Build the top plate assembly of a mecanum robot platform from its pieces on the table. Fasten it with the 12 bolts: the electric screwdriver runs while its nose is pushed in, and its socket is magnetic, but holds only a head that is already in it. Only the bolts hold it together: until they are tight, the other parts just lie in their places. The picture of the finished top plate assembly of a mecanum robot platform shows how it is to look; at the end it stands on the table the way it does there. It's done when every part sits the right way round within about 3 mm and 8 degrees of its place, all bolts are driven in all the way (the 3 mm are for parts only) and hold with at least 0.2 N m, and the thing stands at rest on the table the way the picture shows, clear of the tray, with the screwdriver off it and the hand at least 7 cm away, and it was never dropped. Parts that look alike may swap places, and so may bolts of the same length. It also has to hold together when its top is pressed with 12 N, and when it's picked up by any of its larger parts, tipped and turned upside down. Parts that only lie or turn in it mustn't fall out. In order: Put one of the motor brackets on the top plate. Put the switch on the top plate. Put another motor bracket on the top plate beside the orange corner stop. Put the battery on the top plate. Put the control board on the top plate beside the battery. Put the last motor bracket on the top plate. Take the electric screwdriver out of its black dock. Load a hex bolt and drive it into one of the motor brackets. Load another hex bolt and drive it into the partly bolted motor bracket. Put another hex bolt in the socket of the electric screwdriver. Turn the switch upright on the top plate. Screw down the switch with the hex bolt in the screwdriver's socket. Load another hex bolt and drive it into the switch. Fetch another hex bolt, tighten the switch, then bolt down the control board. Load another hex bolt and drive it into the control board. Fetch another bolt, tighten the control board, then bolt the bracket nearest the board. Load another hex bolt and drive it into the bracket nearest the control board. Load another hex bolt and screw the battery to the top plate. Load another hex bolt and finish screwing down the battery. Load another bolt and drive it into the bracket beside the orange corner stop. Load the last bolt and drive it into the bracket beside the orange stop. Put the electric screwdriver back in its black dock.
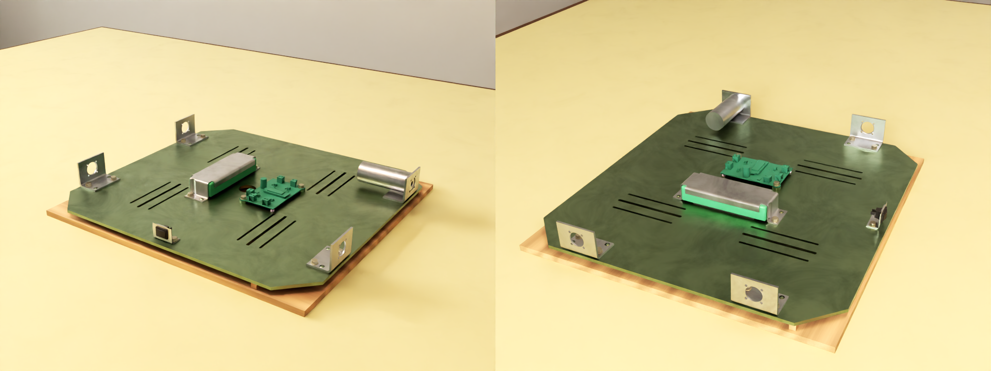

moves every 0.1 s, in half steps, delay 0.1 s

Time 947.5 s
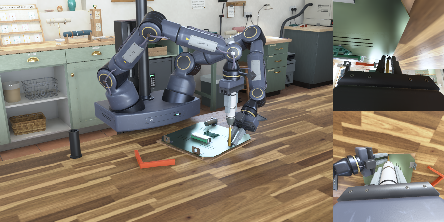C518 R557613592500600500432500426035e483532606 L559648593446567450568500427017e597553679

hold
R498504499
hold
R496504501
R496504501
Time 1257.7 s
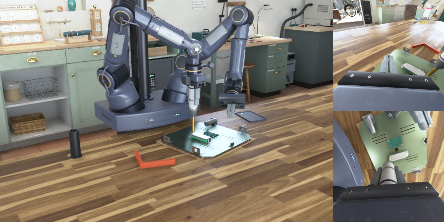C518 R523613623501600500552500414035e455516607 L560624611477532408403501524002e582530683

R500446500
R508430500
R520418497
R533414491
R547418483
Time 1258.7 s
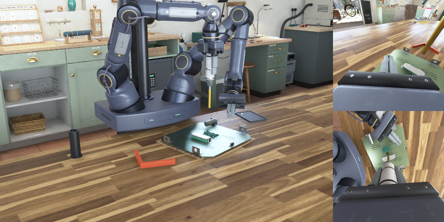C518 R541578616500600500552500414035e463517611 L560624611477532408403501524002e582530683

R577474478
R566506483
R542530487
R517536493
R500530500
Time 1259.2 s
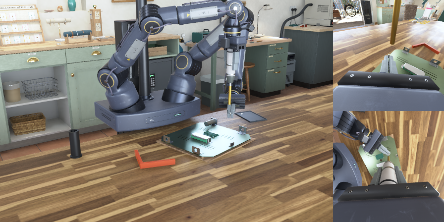C518 R560576611500600500552500414035e482526613 L560625611477532408403501524002e582530683

R494522502e496506486
R494510502
hold
hold
hold
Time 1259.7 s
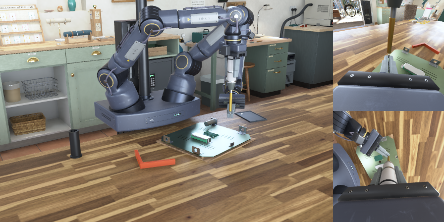C518 R560582611500600500552500414035e481527610 L560624611477532408403501524002e582530683

hold
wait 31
R496500501
R496504501
R496504501
R497504503
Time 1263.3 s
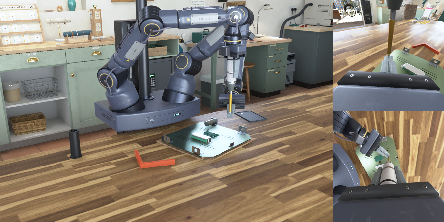C518 R560583611500600500552500414035e481527610 L560624611477532408403501524002e582530683

hold
R498500501
hold
R496500501500502500500
R496500501500514500500
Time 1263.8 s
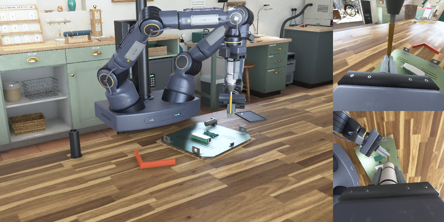C518 R560584611500600500551500414035e481527610 L560625611477532408403501524002e582530683

R498498501500530500500
R498496501500536500500
R497498503499538498500
R496498501499538498500
R496496501500538500500
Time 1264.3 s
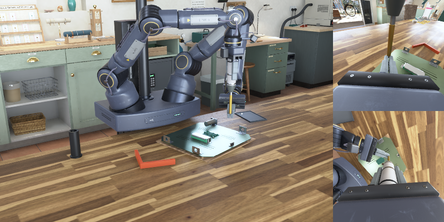C518 R560585611500600500524500403035e481526611 L560625611477532408403501524001e582530683

R496496501500538500500
R496496501500538500500
R496496501500538500500
R496496501500538500500
R496496501500536500500
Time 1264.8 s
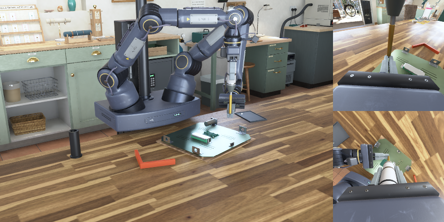C518 R560585611500600500488500401035e481525613 L560624611477532408403501524002e582530683

R496496501500538500500
R498496501500538500500
R498496501501538502500
R496496501500536500500
R496496501500538500500
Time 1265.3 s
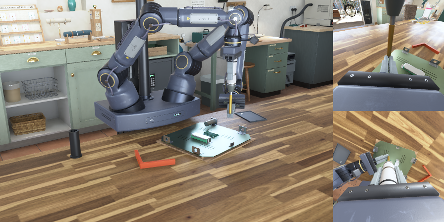C518 R560585611500600500453500412035e481524616 L560624611477532408403501524002e582530683

R496496501500538500500
R496496501500538500500
R496496501500538500500
R498498501500536500500
R498498501500536500500
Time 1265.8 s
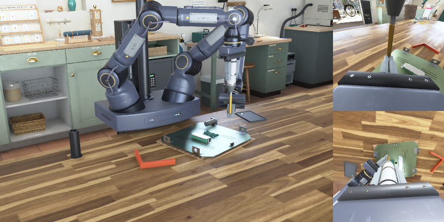C518 R560585611500600500425500434035e481523618 L560624611477532408403501524002e582530683

R498498501500538500500e504502501
R496496501498538501500 L498496501
R496496501500538500500
R496496501500538500500
R496498501500536500500
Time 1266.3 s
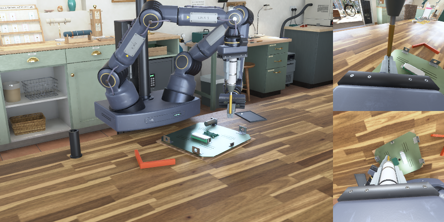C518 R560585611500600500406500466035e482522619 L560624611477532408403501524001e582530683

R496498501500524500500
hold
hold
hold
hold
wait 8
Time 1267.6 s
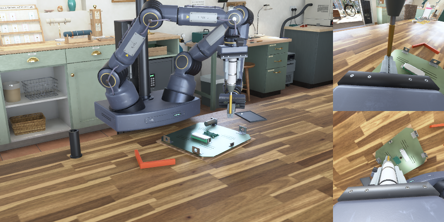C518 R560585611500600500402500479035e482522620 L560624611477532408403501524001e582530683

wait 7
L496498501500500500514
L496498501500500500509
L498498501
hold
hold
R498496501
R498494501 L497498505
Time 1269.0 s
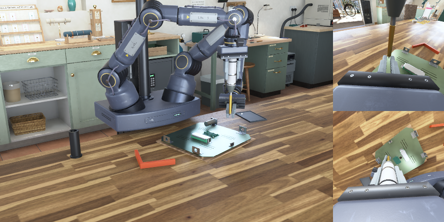C518 R560585611499600500402499479035e482522620 L560624611477532408403501524010e582530683

R496486501 L500498515
R494474502 L506500530502500499500
R488460501 L513502550508498500500
R475456500 L520502567516494500500
R449464503 L522504575527492499500
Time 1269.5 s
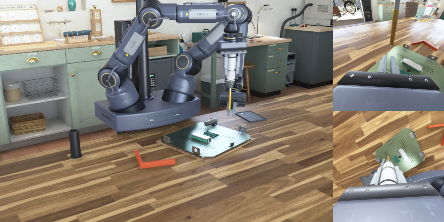C518 R559579611500600500402500479035e481521621 L563625619478536409403500523010e582528687

R426476503 L525508580532490498500
R418490501 L526506582532490498500
R418500501 L529506585535490499500
R420508503 L529510585535490499500
R421512500 L529512587535490499500
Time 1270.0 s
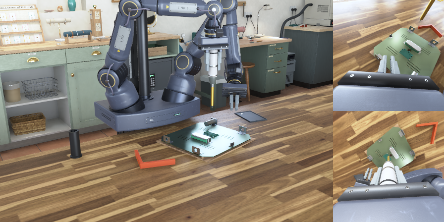C518 R539576612500600500402500479035e463512621 L571627642487562423401496513010e569515701

R423518500 L529512585535490499500
R421522500 L531510587535490499500
R419526501 L532510589535490499500
R423528500 L529512587535490499500
R424532502 L531516587535490499500
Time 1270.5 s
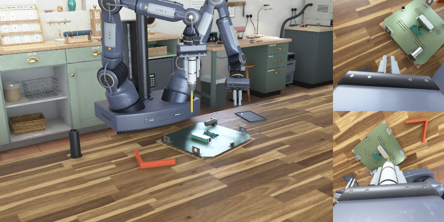C518 R518583612500600500402500479035e444507623 L579630666494583445400494502010e557509711

R426534503 L531518585535490499500
R431538504 L528518582535492499500
R437544504 L528520582535492499500
R445550504 L528524582535490499500
R457550503 L524528576535490499500
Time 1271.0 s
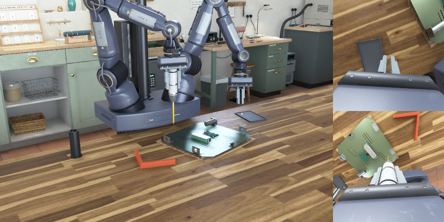C518 R500596613500600500402500479035e430505626 L588635689498597474401496491010e555508712

R476546502 L519534565533490500500
R488542501 L514538552529492499500
R494534502 L511544534522494498500
R498522501 L506542515512498499500
R498514501 L502532506
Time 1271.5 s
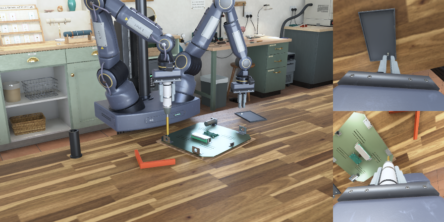C518 R495608613500600500402499479035e431506625 L592646703500600499402500482010e565513701

R498508501 L499520502502500499500
hold
hold
L498498501
hold
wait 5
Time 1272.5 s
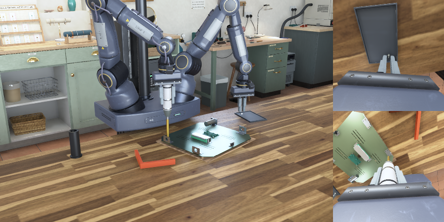C518 R496610613500600500402500479035e432506624 L593650703500600500402500482010e570516698

hold
hold
hold
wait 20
L498502501
R496500499 L498508501
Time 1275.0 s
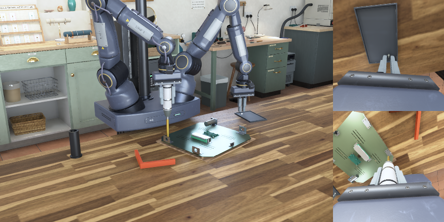C518 R496610613500600500402500479035e432506624 L593650703500600500402500482010e570516698

R495500497 L498512501
R496500499 L496510501
R498500501 L496506501
R498500501 L498504501
R498500501 L498502501
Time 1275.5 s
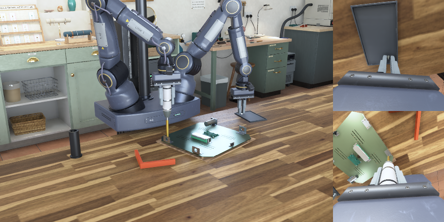C518 R495610612500600500402500479035e432506624 L592652703500600500402500482010e573518698

R498500501
R496500501
R496500501
R498500501
R500500500
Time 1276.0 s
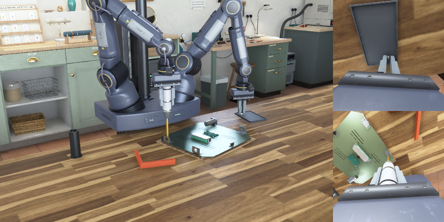C518 R495611612500600500402500479035e433506624 L592653703500600500402500482010e573518698

R500500500
R499500502
R499500502
R498500501
hold
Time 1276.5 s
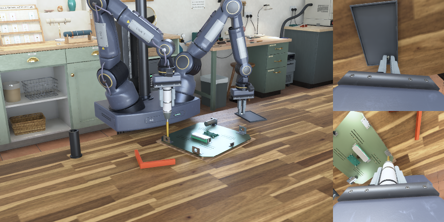C518 R495612612499600500402499479035e434506623 L592653703500600500402500482010e573518698

hold
L498498501500500500490
hold
hold
hold
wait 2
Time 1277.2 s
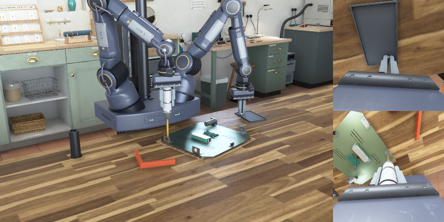C518 R495612612499600500402499479035e434506623 L592653703500600500402500482006e573518698

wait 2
L500498500
L503498497
L505498497
L503498497
L499498498500500500514
L498498499500500500503
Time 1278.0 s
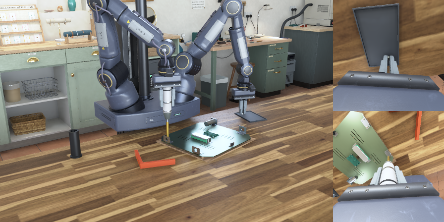C518 R495612612499600500402499479035e434506623 L593653702500600500402500482006e573518697

hold
L496494501
L497488503
L497488505504500501500
L498490509509500502500
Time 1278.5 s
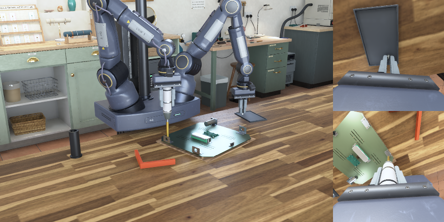C518 R495612612499600500402499479035e434506623 L593651702500600501402500482008e572517697

L498492509511500501500
L498492507
L497496505
L497498505502500499500
hold
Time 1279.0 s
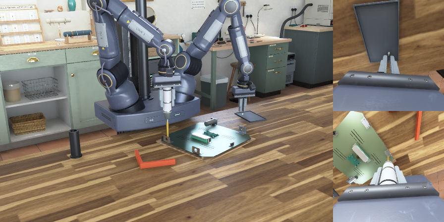C518 R495612612499600500402499479035e434506623 L593650704499600507402500482008e570517692

hold
hold
hold
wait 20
R499500502 L498504501500504500500
R499502502 L498508501500506500500
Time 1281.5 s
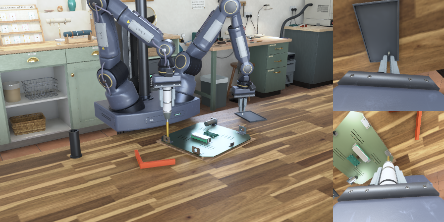C518 R495612612499600500402499479035e434506623 L593650704499600507401500483008e570517692

R496504501 L498510501500504500500
R496506501 L500508500
R496508501 L500506500
R496508501 L498506501
R496508501 L496504501
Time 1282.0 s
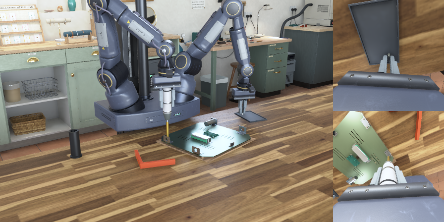C518 R495613612500600500402500479035e434506623 L593653704499600507401500485008e573519691

hold
L499500502
hold
hold
hold
